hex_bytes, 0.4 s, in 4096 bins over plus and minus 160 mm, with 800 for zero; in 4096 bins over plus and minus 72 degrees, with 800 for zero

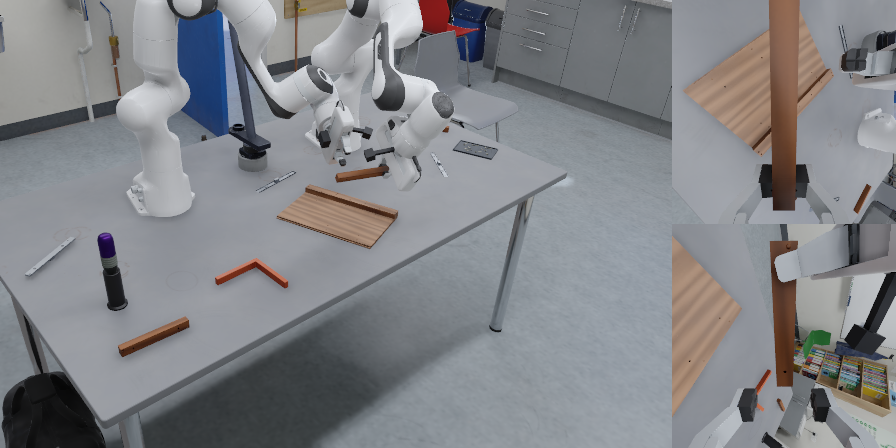R 57 764 1554, 32 51 -80, 19 -86 -47, 46. L 170 792 1535, -42 84 34, -33 -49 81, 16. Camera 986, 2 54 84, 100 -4 0

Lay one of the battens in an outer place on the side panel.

7FF8008008008008006CC82E7FD8007FE7F7801FFF
